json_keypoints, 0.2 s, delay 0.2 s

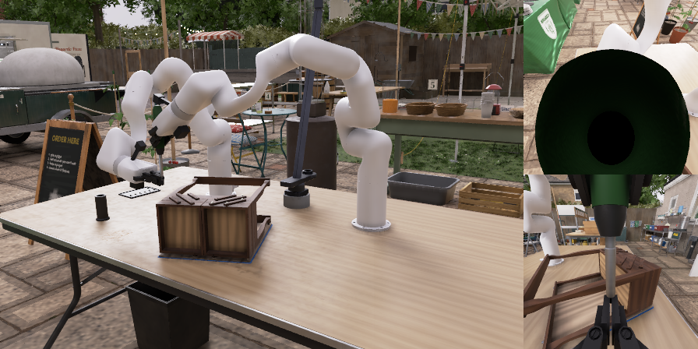R 480 -218 177, 0 99 -13, 100 -1 0, 2. L 480 -186 311, -6 -77 -64, -100 8 0, 29. Camera 1466 958 544, -77 -59 -23, -60 80 -3
{"right": {"points": [479.5, -337.2, 193.2, 469.0, -218.2, 177.2, 491.1, -218.3, 177.2]}, "left": {"points": [487.8, -93.6, 386.8, 455.8, -183.9, 310.5, 505.0, -188.0, 310.6]}}

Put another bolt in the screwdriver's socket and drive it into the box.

{"right": {"points": [479.5, -336.4, 194.1, 469.8, -217.4, 179.0, 489.8, -217.4, 178.9]}, "left": {"points": [487.7, -94.7, 389.6, 469.8, -186.3, 313.4, 489.7, -188.0, 313.5]}}
